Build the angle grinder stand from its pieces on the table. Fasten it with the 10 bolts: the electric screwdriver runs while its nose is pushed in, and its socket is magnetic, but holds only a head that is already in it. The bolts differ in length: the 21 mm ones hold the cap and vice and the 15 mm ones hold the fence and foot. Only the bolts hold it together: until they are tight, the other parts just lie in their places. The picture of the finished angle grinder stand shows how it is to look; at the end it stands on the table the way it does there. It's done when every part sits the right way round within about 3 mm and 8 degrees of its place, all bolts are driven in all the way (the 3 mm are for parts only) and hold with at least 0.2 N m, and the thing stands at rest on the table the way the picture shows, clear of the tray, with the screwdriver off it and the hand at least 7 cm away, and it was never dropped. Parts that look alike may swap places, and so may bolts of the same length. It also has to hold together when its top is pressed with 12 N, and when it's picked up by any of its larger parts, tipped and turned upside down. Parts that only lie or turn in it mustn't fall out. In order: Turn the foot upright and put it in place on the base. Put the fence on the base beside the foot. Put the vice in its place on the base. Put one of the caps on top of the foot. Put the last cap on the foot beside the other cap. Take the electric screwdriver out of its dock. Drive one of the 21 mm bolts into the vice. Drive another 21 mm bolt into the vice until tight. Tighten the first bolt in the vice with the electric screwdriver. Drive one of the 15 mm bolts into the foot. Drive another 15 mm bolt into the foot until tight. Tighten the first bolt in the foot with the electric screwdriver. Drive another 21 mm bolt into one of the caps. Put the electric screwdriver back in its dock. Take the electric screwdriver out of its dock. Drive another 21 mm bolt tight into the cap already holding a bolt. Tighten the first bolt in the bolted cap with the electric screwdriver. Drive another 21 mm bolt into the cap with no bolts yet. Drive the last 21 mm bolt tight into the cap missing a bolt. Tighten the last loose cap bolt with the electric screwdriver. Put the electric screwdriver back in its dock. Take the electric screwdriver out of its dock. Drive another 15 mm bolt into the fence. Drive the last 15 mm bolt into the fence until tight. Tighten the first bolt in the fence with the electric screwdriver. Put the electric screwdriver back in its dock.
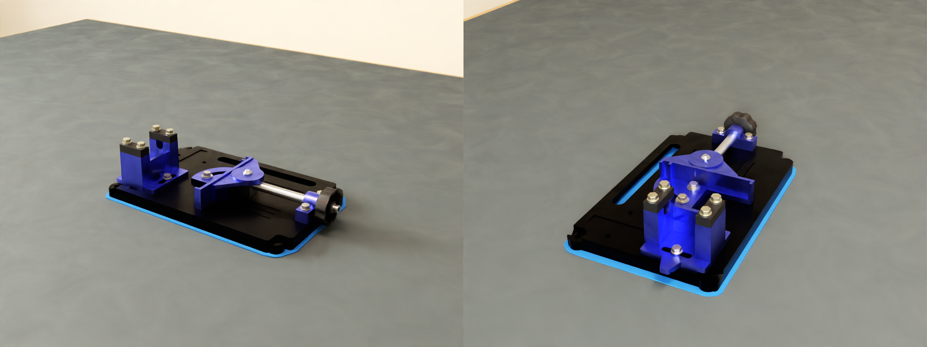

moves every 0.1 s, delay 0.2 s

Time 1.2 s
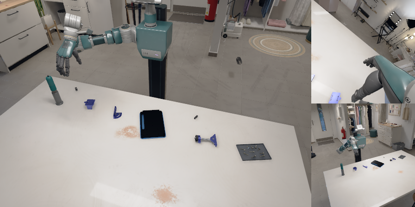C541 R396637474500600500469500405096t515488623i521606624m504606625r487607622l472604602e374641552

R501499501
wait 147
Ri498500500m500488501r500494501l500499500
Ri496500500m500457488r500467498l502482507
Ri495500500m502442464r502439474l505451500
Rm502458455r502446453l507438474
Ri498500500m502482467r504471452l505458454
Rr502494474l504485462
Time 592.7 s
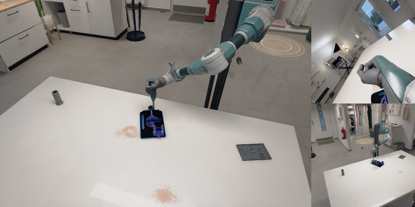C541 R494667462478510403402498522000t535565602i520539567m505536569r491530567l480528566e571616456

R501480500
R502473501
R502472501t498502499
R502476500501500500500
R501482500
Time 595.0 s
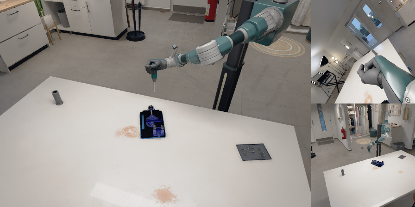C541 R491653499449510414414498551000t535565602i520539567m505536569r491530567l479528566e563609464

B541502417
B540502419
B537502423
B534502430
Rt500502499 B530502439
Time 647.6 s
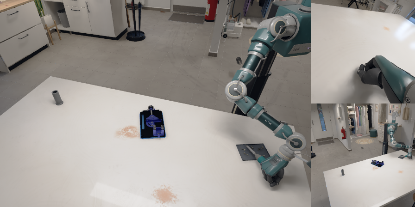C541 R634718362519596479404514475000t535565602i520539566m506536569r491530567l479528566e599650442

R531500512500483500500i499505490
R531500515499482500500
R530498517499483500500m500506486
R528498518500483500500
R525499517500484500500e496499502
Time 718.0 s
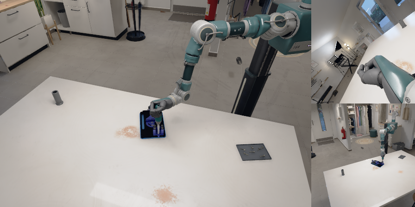C541 R501667415479509403402500521000t535565602i520539566m505536569r491530567l479528566e557588476

R518472499e499480516
R531474496
R544479492t500501499
R551484490
R553488489m501506486
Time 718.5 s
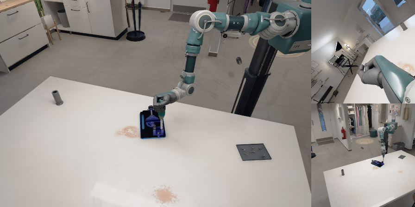C541 R509655414479509403402499521000t535565603i520539566m505536569r491530567l479528566e556578485

R551491489500498499500
R546495487501494495500i500505491l498512481
R539498486502491490500
R529501485503488487500
R521504484504487486500m500506486
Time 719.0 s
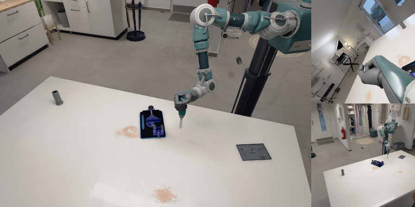C541 R533650408483511402402504517000t535565602i520539566m506536569r491530567l479528566e557576488

R516506483505486486500
R514507483506486486500
R514508482507486486500
R516510481508486487500
R517511479508486487500m499506486
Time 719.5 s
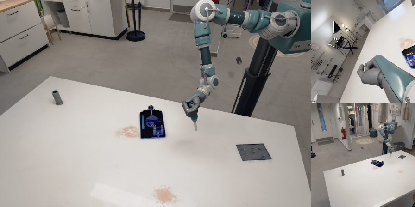C541 R544653399509518402404527496000t535565602i520539566m506536569r491530567l479528566e557572491

R518512477509486488500
R520512476510486488500l499513481
R522513476510486489500
R524515476511487490500
R526517475512486491500
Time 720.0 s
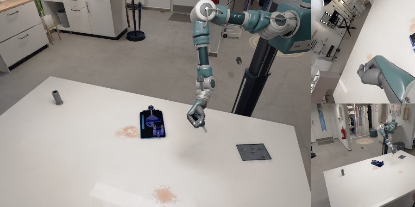C541 R554660388537526411415549479000t535565602i520539566m505536569r491530567l479528566e557575487

R528518475513486491500
R529518476512486492500
R530517480512488495500
R530514483511489497500
R534517485512489497500
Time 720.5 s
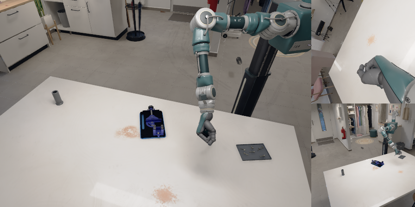C541 R568670375561534428430566471000t535565602i520539566m505536569r491530567l480528566e557583477

R540518482513488498500
R542519481514488499500m500506486
R542522483514488501500e508542478
R544522485514489503500
R547521487515489506500
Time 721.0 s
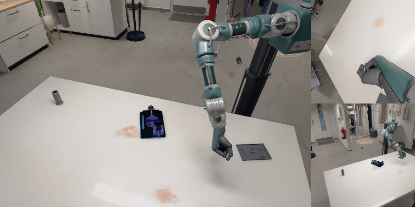C541 R587681367575544451439574473000t535565602i520539566m505536569r491530567l480528566e559596465

R549518487514489508500
R549522490513490510500l498513482
R547524493512492513500r498511486
R545523496511493516500
R542521497510495518500
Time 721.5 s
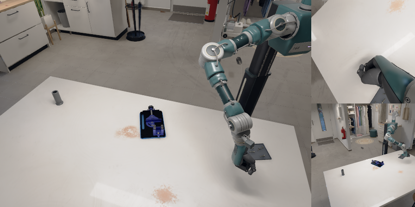C541 R610693361576561477435573478000t535565602i520539566m505537569r491530567l479528566e569614450

R537518497507497519500
R531514497504500520500
R525511497502502520500
R521509497500503520500
R517507497498505520500r499511486
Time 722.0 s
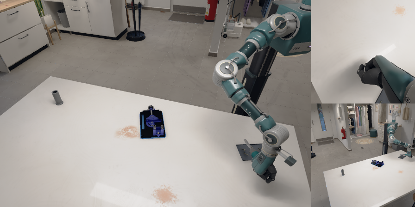C541 R627704359554583489416552482000t535565602i520539566m505537569r491530567l479528566e583624436

R513504497497506519500
R509502498495508518500
R506504499495508516500
R504511500497506511500
R502515500498503506500
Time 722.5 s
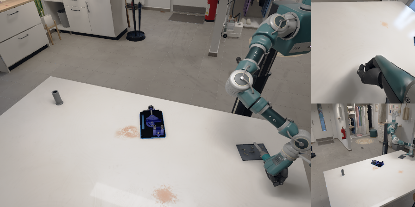C541 R633708357523595479403522489000t535565602i520539566m505537569r491530567l479528566e596630428

R500516502500501503500
R500512502
R501506501
hold
R501498502
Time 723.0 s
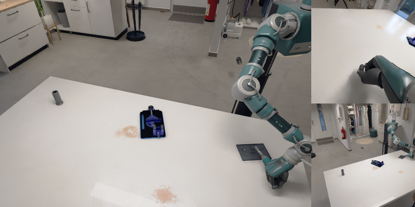C541 R633715356515596476401514493000t535565602i520539566m505537569r491530567l479528566e601634427

hold
hold
hold
Ri499506491r499511485
hold
hold
hold
hold
hold
Rm501505486
hold
hold
hold
hold
Rm500506486
hold
hold
hold
hold
Rm499505487
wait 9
Rm500505486
hold
hold
hold
hold
hold
hold
R500499501
R500500501
R500501501
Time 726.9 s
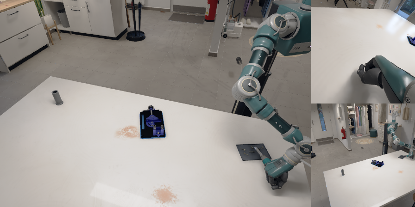C541 R633715356515596476401514493000t535565602i520539566m505537569r491530567l479528566e601634428

R501502502
R501502502
hold
R500500501
R500500501m501506487
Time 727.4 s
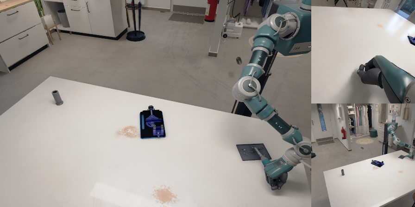C541 R633717356515596476401514493000t535565602i520539566m505537569r491530567l479528566e602635428

R500501501
R501501501
R501501502
R501500502
R500500501m500505487
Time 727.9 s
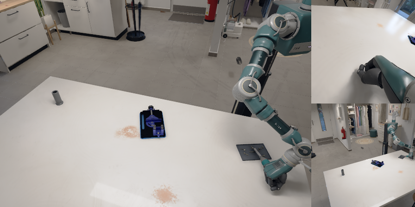C541 R633718356515596476401514493000t535565602i520540566m506537569r491530567l479528566e603635428

R501500501
R501501501
R500498501
Rm500506487
hold
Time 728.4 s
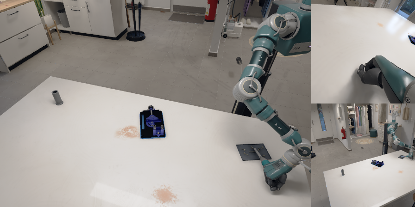C541 R633719356515596476401514493000t535565602i520540566m506537569r491530567l479528566e603636428

Rl498512482
Rm499505487
hold
hold
hold
hold
hold
hold
hold
Rm500505486
Rl499513482
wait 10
Rm501506487
hold
hold
R499497501499501500500
R498495501
R496494502
R496494502m500505486
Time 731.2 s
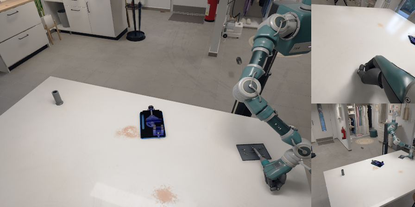C541 R633718356515596475401514493000t535565602i520540566m506537569r491530567l479528566e602635428

R497496502
R499499504
R500500505
R501500505m499505487l498512482
R502499504
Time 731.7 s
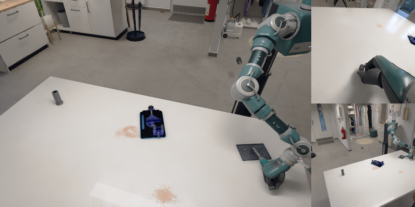C541 R631717357515596474401514494000t535565602i520540566m506537569r491530567l479528566e600635429

R503499504
R502499503
R502499503
R501499504
hold
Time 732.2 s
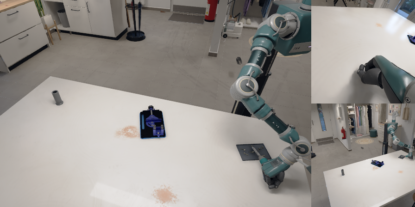C541 R632718358515596474401514493000t535565602i520540566m505537569r491530567l479528566e600635429

R499498504
R500498503m500505486
Rl499513482
R501499502
R501499503
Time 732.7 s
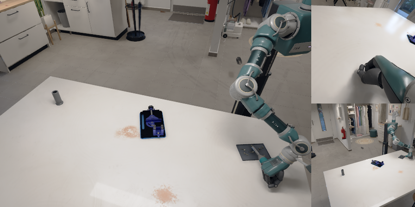C541 R632718359515596475401514493000t535565602i520540566m505537569r491530567l479528566e600635430

hold
R500499503
hold
R500499503
hold
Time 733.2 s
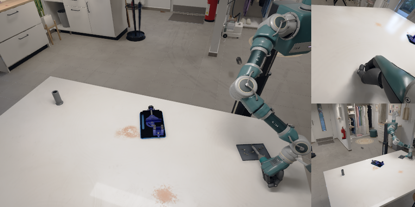C541 R632718360515596475401514494000t535565602i520540566m505537569r491530567l479528566e599635430

hold
hold
hold
hold
hold
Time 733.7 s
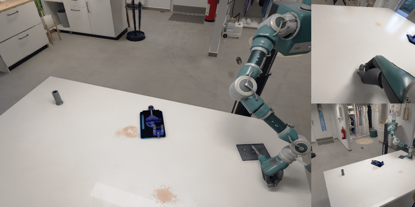C541 R632718360515596475401514494000t535565602i520540566m505537569r491530567l479528566e599635430

hold
hold
Rm501505486
hold
hold
hold
Rl498512483
Rm500505486
hold
hold
hold
hold
hold
Rm499505486
hold
Rl499513482
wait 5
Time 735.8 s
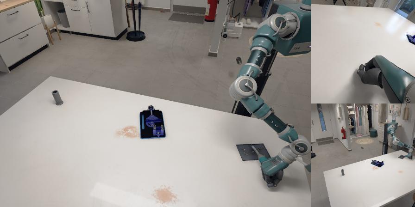C541 R632718360515596475401514494000t535565602i520540566m505537569r491530567l479528566e599635430

hold
Rm500505486
Ri499505490l498512482
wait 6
R501498502
R502498503
R511498504500494500500
R523499505500487500500l499513482
R532499507500483500500m501505487
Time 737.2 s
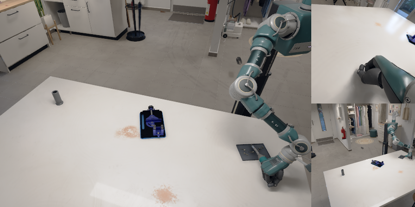C541 R632718361515596475401514493000t535565602i520539566m505537569r491530567l479528566e599635430

R535499509499481500500
R534500511499481500500
R533501513500481500500e504501498
R532500515500482500500
R532499517499482500500m500505487
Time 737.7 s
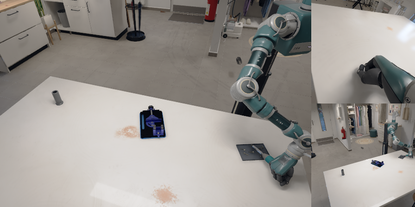C541 R646718363521596480407514467000t535565602i520539566m506537569r491530567l479528566e601636430

R527499516499484500500
R522499514500487499500
R517499513500489499500
R516499513500490500500m499505487e500498499
R517499515499488500500
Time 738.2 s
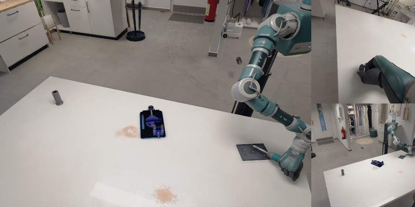C541 R661718370526596488421514441000t535565602i520539566m506537569r491530567l479528566e602637429

R520498518499486500500i499506491
R519498521500485500500
R517499520500486499500
R515499521500486500500l498512482
R515499523500485500500e496498501
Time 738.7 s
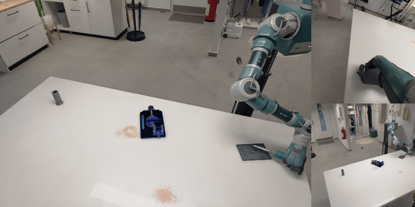C541 R670718379528596494437514424000t535565602i520539566m505537569r491530567l479528566e601637430

R514498526500484500500
R512498527500484500500
R511499530500483500500m500505486
R509499531500483500500e491496504
R504499526500486500500
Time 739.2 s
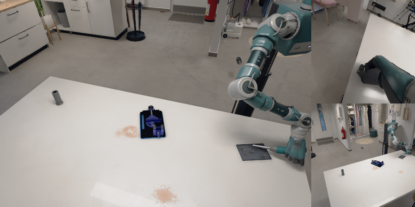C541 R677718391529596501460513410000t535565602i520539566m505537569r491530567l479528566e598636432

R500499516500491500500
R496500508
R495499502
R494499501l499513482
R494499501i500505491
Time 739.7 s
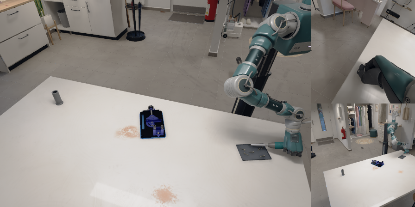C541 R677718400528596506476513404000t535565602i520539566m505537569r491530567l479528566e595635433

R494499501500500500500
R494499501
R495499501
R495499501
R495499501
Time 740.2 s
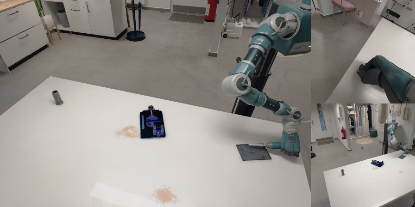C541 R674718400528596507477514404000t535565602i520539566m505537569r491530567l479528566e592634434

R494499501
R494499500
R494499500m501505486
R495499500e496496500
R495499501
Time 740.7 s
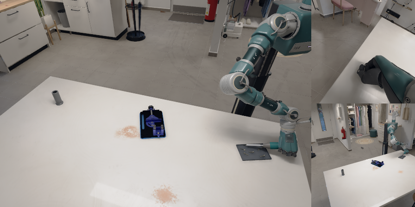C541 R671718400528596507477514404000t535565602i520540566m505537569r491530567l479528566e590632436

R494499500
R494499501
R494499501m500505486
R495499501
R494499500
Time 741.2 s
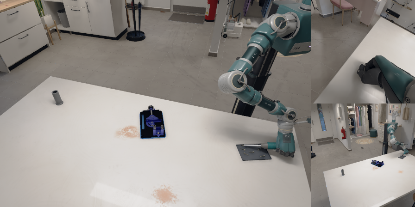C541 R668718400528596507476514404000t535565602i520539566m506537569r491530567l479528566e588631436

R495498500
R495498501m499505486
R497499501
hold
hold
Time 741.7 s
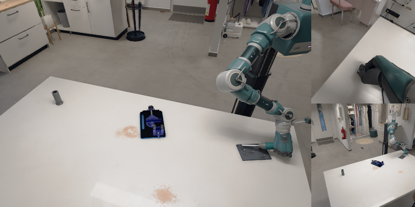C541 R665718400528596507476514404000t535565602i520539566m506537569r491530567l479528566e586630437

R500499501
hold
hold
Rl498512482
hold
Ri499505491
hold
hold
hold
hold
Rm500505486
hold
Rl499512481
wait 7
Rl499513482
R500498501
R499498501
Rm501505487
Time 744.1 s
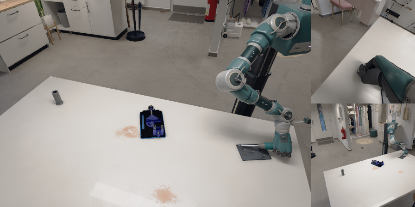C541 R665718400528596507476514404000t535565602i520539566m505537569r491530567l479528565e586630437

R499499502
R499499502
R499499502
R499499502
Rm500505487
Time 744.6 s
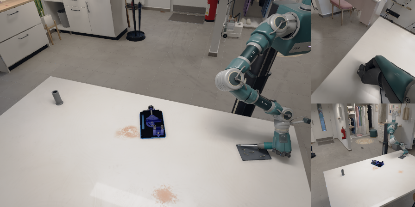C541 R664718400528596507477514404000t535565602i520539566m506537569r491530567l479528566e585629438

R499500502
hold
R499499501
hold
hold
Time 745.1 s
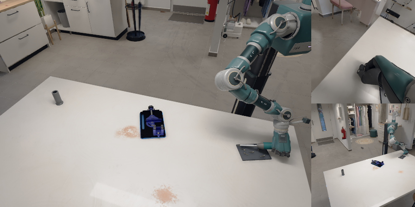C541 R664718400528596507477514404000t535565602i520539566m506537569r491530567l479528566e585629438

Rm499505486l498512482
hold
hold
hold
hold
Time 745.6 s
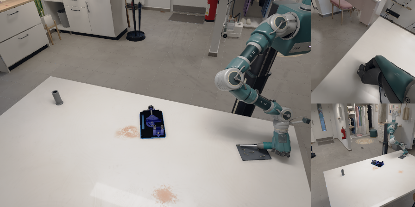C541 R663718400528596507477514404000t535565602i520539566m505537569r491530567l479528565e585629438

hold
hold
hold
Rl499513482
Ri500505491
Rm500505486
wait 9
R500499502
hold
hold
hold
R499499501
hold
R499499500
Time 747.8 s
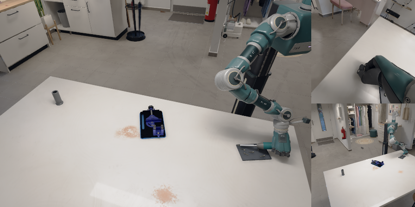C541 R663718400528596507477514404000t535565602i520539566m505537569r491530567l479528566e585629438

R499500500501500499500
R500500504507498497500
R500499509514495496500e496486495
R500498510517494494500
R500498510518494493500
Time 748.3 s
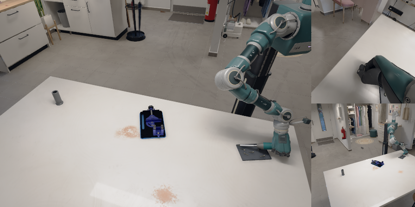C541 R664718402530594517481523405000t535565602i520539566m505537569r491530567l479528566e584627437

R500497510519494493500i499505491
R500495509519493493500
R500494509519494493500e502486490
R499494509518494493500
R499494509518494494500
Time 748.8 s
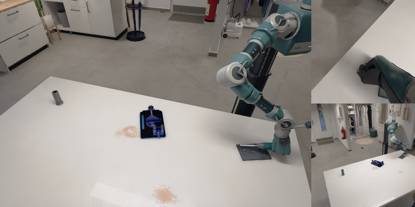C541 R665716407534580549495554416000t535565602i520539566m505537569r491530567l479528566e584620433

R498493509518494494500
R499493509519493493500
R498493508519493493500
R498493507519494494500
R497493507519494494500l498512483
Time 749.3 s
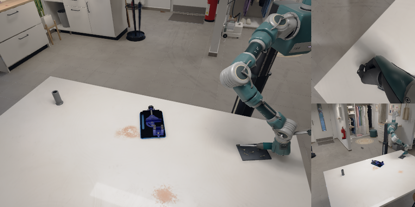C541 R665712412533557575511577437000t535565602i520540566m505537569r491530567l479528566e587619429

R497492507519494493500
R497492506517494494500
R498494504509497497500
R498498502500501499500
R497500500494503501500
